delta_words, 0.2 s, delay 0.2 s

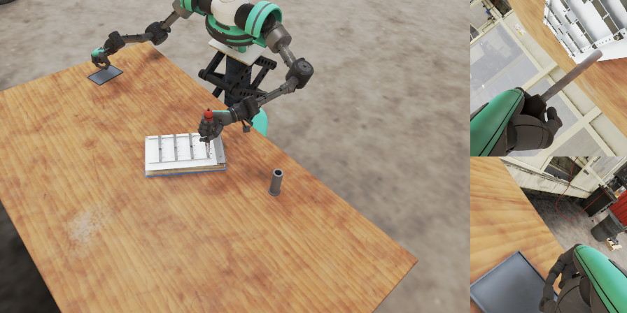R -599 1090 1551, -7 100 7, -92 -9 37, 0, tips 18 39 106, 19 52 108, 7 44 67, -10 42 59, -21 40 54. L -61 922 915, -41 12 -90, 89 -16 -43, 0, tips 35 -64 103, 20 -38 67, 5 -36 67, -9 -32 62, -22 -31 61. Base. Camera 1115, 4 74 67, 100 -6 0

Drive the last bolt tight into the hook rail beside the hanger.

R up 13 tipaway 0t501503499i500498498m500500500r500500500l500500500 L right 0 tipaway 0t499499499i500492490m499490492r498490494l501492487 B500500500
